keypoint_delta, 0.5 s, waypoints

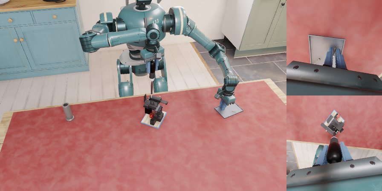R 36 702 963, 0 100 0, -87 0 -50, 34. L 470 1014 988, -2 100 0, -33 0 94, 10. Base. Camera 1029, -1 68 74, 100 1 0

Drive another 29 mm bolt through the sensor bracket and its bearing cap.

R499499501472500481532500515 L500500500502500497498500505 B500501500
